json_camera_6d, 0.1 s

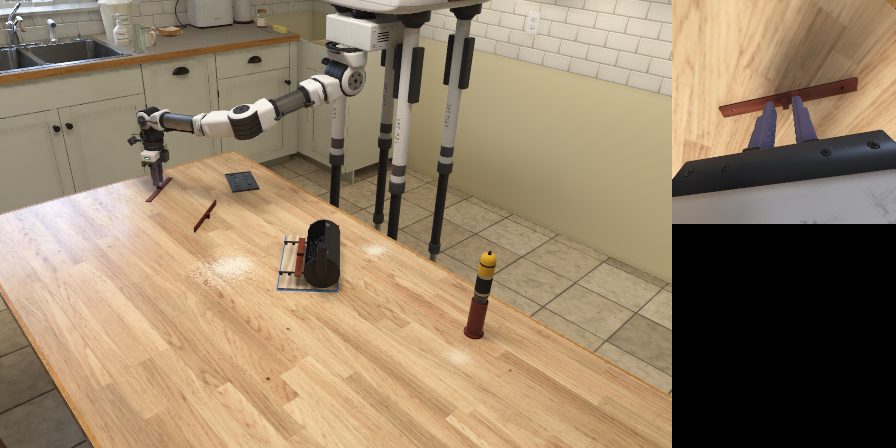R -612 -149 1934, -4 87 49, 13 -49 86, 21. Base. Camera 891, 4 -87 -50
{"arm": {"position": [-0.612, -0.149, 1.934], "rotation": [-0.990, -0.098, 0.099, 0.135, -0.486, 0.864], "gripper": 0.021}, "base": [0.000, 0.000, 0.000]}

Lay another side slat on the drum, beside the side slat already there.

{"arm": {"position": [-0.612, -0.137, 1.942], "rotation": [-0.990, -0.100, 0.099, 0.136, -0.486, 0.864], "gripper": 0.021}, "base": [0.000, 0.000, 0.000]}
